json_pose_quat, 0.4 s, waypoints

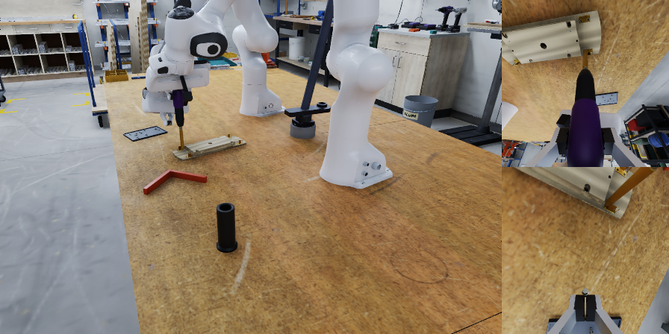R 502 -148 71, 7 39 -92, 83 49 27, 2. L 481 -5 208, 4 -42 -91, 100 8 0, 34. Camera 692 1173 509, -33 -84 -44, -93 37 0
{"right": {"position": [0.502, -0.148, 0.071], "rotation": [0.063, -0.465, -0.862, -0.192], "gripper": 0.002}, "left": {"position": [0.481, -0.005, 0.208], "rotation": [0.160, 0.661, 0.718, -0.146], "gripper": 0.034}}

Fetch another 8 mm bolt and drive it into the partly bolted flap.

{"right": {"position": [0.439, -0.071, 0.068], "rotation": [0.200, -0.611, -0.699, -0.313], "gripper": 0.000}, "left": {"rotation": [0.159, 0.660, 0.720, -0.146], "gripper": 0.000}}
